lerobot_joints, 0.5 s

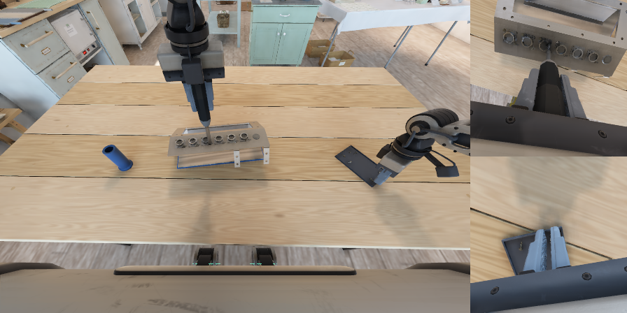R joints 55 78 -77 95 -102 81 -13, 344 -466 32, -17 -11 -98, -53 85 0, 8. L joints 113 26 -105 99 -70 83 76, 427 77 253, 1 0 -100, 12 -99 0, 28. Torso joints 389. Base. Head 0 55. Camera 112 0 491, 57 0 -82, 0 -100 0
{"right_j1.pos": 55.4, "right_j2.pos": 78.1, "right_j3.pos": -77.4, "right_j4.pos": 95.4, "right_j5.pos": -102.0, "right_j6.pos": 80.7, "right_j7.pos": -12.9, "right_grip.pos": 7, "left_j1.pos": 113.4, "left_j2.pos": 26.5, "left_j3.pos": -104.6, "left_j4.pos": 98.9, "left_j5.pos": -70.3, "left_j6.pos": 83.3, "left_j7.pos": 75.6, "left_grip.pos": 25, "t1.pos": 388.7, "forward.pos": 0.0, "left.pos": 0.0, "turn_left.pos": 0.0, "pan.pos": 0.0, "tilt.pos": 55.0}

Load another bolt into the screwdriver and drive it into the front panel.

{"right_j1.pos": 57.7, "right_j2.pos": 68.3, "right_j3.pos": -79.3, "right_j4.pos": 87.7, "right_j5.pos": -106.5, "right_j6.pos": 93.7, "right_j7.pos": -12.3, "right_grip.pos": 8, "left_j1.pos": 113.0, "left_j2.pos": 26.5, "left_j3.pos": -104.9, "left_j4.pos": 98.9, "left_j5.pos": -70.3, "left_j6.pos": 83.0, "left_j7.pos": 75.5, "left_grip.pos": 0, "t1.pos": 388.5, "forward.pos": -0.1, "left.pos": 0.0, "turn_left.pos": 0.0, "pan.pos": 0.0, "tilt.pos": 55.0}
